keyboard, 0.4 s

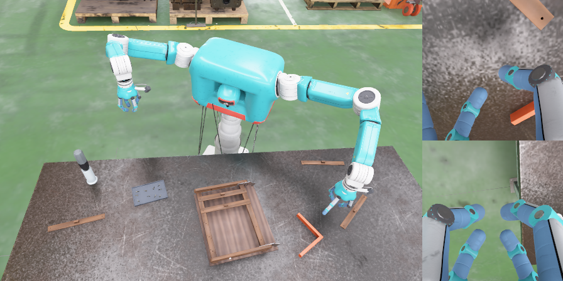R -315 834 898, 0 100 0, -74 0 -67, 26, tips 0 -20 123, 20 0 123, 0 20 123, -20 0 123. L 574 1018 558, 0 100 0, 63 0 -78, 21, tips 0 17 123, 96 0 109, 0 -17 124, -91 0 113. Base. Camera 1105, 3 76 65, 100 -4 0

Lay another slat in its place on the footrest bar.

L> d82 f24 w1 q4 x1
